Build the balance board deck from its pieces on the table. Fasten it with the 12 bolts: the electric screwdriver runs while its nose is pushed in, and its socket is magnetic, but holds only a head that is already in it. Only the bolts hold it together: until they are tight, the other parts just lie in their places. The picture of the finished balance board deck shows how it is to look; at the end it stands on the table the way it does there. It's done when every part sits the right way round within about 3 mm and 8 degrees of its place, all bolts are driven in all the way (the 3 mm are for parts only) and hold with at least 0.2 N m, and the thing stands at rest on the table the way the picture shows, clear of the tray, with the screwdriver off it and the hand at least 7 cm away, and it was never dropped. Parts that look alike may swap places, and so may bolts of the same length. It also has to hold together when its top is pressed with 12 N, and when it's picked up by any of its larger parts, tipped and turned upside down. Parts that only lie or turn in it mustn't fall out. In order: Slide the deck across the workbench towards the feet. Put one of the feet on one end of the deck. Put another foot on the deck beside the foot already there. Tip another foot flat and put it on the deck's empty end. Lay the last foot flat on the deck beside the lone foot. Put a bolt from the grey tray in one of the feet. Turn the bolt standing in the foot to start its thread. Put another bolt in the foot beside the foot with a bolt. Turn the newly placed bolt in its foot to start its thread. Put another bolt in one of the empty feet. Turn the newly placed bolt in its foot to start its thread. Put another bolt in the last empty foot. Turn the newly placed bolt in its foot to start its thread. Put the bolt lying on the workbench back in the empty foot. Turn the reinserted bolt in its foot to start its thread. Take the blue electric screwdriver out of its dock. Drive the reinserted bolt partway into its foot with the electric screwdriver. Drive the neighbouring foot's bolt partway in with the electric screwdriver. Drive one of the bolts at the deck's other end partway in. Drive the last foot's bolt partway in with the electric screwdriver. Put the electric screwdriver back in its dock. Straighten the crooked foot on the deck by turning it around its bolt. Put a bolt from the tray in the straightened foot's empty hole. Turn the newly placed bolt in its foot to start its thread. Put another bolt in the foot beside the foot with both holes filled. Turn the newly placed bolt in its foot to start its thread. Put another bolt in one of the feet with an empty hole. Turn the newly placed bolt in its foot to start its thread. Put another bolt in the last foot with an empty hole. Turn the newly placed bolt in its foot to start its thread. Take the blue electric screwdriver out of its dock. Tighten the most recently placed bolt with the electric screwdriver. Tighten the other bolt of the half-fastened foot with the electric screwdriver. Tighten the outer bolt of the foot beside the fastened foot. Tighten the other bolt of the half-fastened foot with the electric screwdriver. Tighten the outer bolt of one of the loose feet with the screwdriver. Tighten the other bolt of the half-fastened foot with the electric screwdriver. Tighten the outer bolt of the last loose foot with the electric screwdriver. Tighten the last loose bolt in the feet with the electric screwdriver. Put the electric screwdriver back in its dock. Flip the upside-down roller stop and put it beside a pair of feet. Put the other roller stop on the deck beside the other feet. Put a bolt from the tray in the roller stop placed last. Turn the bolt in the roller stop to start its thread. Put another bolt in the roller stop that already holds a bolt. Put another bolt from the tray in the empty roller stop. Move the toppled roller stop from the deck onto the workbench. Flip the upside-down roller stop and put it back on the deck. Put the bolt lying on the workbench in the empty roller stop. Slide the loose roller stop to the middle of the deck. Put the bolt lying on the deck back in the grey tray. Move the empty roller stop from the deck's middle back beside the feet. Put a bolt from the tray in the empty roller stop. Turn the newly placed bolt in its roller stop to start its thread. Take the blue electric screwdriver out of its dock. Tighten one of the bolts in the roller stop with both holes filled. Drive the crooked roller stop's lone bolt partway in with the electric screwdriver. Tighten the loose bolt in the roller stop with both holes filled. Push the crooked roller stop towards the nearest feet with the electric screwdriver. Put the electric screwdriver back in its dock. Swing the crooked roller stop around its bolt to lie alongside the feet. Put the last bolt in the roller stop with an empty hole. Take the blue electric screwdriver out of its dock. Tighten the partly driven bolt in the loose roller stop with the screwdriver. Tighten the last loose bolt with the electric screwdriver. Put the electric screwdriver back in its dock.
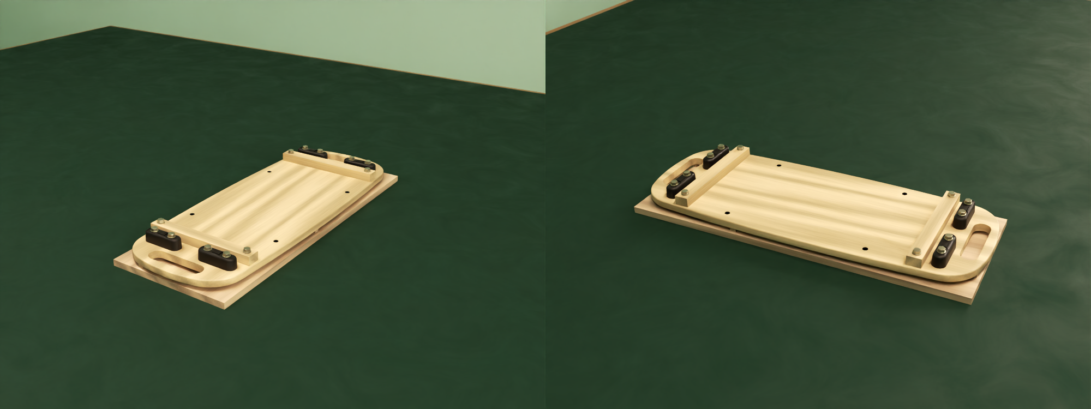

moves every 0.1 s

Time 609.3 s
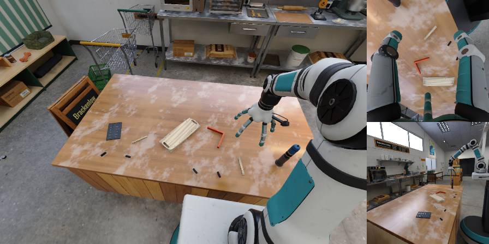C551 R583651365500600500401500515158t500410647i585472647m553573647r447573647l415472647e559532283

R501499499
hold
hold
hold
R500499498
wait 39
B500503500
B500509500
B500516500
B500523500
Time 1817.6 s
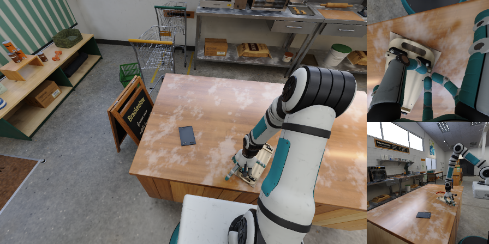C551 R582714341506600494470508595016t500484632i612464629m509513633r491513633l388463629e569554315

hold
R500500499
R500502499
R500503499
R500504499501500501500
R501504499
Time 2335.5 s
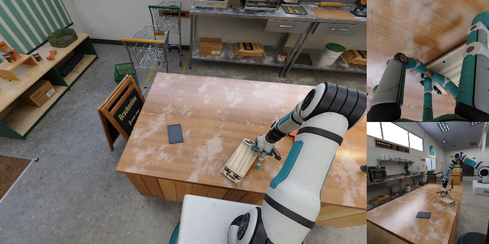C551 R614716368495600505422493562021t500481633i611464631m511515632r489515633l387463629e589568318

R499495499
R500495499
R500494499
R500489499
R497485503500492499500t500497500m502503500r498503500
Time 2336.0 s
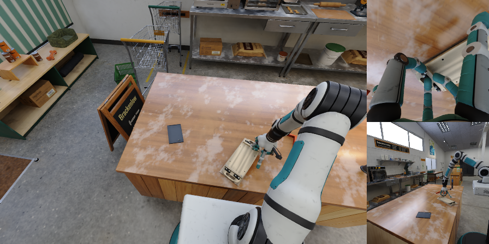C551 R614713368495600505422493562021t500481633i611464631m511515632r489515633l387463629e588565316

R491482510499479497500
R487482515498469496500
R486484515498467497500r499501500
R489487512498472498500
R494491508499481498500
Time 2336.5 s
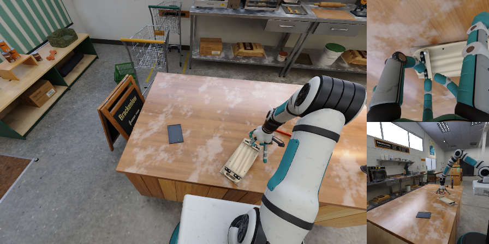C551 R609705374499600502403498522028t500478633i611464631m513518632r487518633l387463629e581562317

R497496504499490499500
R499498501
hold
hold
hold
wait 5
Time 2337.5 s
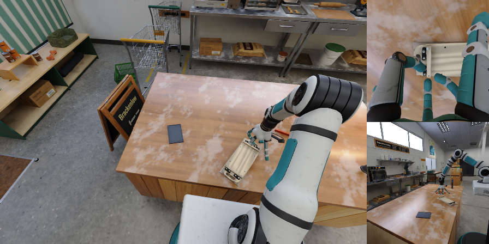C551 R608704376500600500400500509028t500478633i611464631m513518632r487518633l387463629e580562318

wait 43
Rt500502502i498500501m500500498r500500498l508503506
Rt500507506i465511513m501501492r499501494l538513515
Rt500516512i431522501m501501486r500501486l571523501
Rt500519511i424525480m503504480r497504479l571523478
Ri448517466m503504484r497504483l551516466
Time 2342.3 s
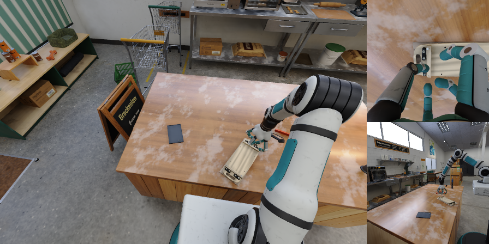C551 R608704376500600500400500509019t500494646i538488630m514519615r486519615l460487628e580562318

Rm502503490r498503490l522507474
Rt500503500m501502497r498502497
Ri498500495m501501499r499501499l503501495
Rt500501500i499500496
R500499499500499500500
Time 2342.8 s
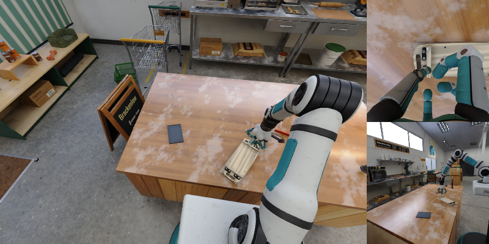C551 R608704376500600500400500509020t500500646i526491610m516522609r484522609l474491608e580562318

R500503503500489500500
R501507508501474500500
R502510510501469500500
R502511508500473500500
R501512504500482500500
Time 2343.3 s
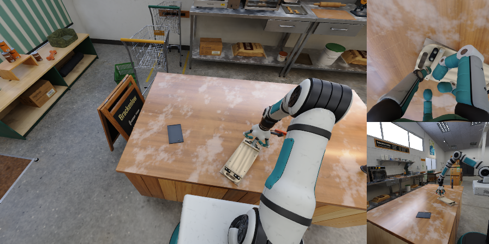C551 R608709380500600500406500467020t500500646i526491609m516522609r484522609l474491608e581566321

R500513501500492500500
R500509500
hold
hold
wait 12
R500500499
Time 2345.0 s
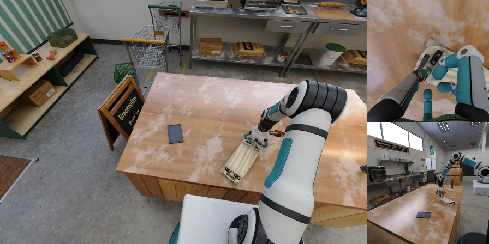C551 R608712380500600500407500463020t500500646i526491609m516522609r484522609l474491608e582569323

R500502499
R500504499
R500505498
R500504498
hold
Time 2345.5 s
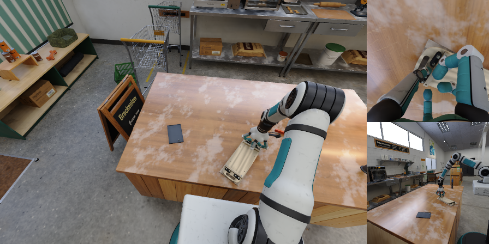C551 R608714380500600500407500463020t500500646i526491609m516522609r484522609l474491608e582571323

R500500499
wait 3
R499499499
hold
R499500498
hold
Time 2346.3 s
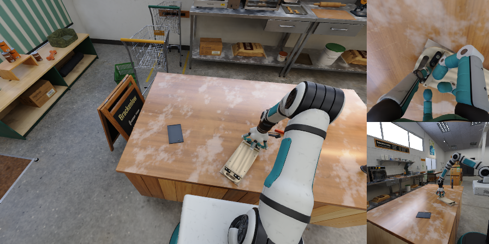C551 R608714380500600500407500463020t500500646i526491609m516522609r484522609l474491608e582571323

R499499498
R499499498
R499499498
hold
R499499498
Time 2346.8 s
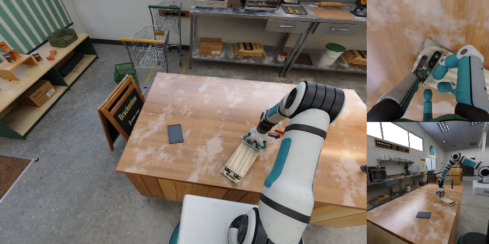C551 R607715379500600500407500463020t500500646i526491609m516522609r484522609l474491608e582570323

hold
hold
R500499499
hold
hold
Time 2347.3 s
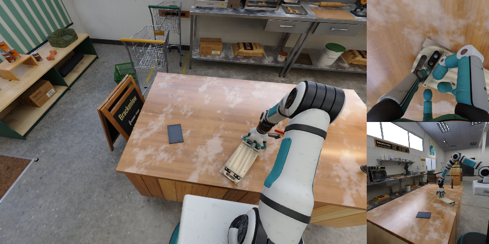C551 R607715379500600500407500463020t500500646i526491609m516522609r484522609l474491608e582570323

hold
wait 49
R501496500
R501492501
R501485500
R500480498500504500500
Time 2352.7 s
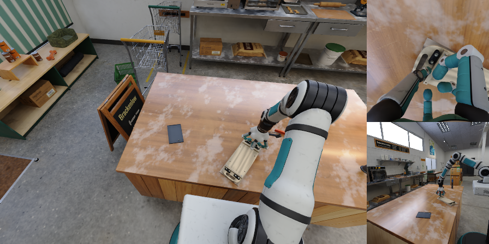C551 R607711379500600500407500463020t500500646i526491609m516522609r484522609l474491608e581568322

R500477496500512500500
R500479496500517500500
R500484497500515500500
R500491498500509500500
R500496499
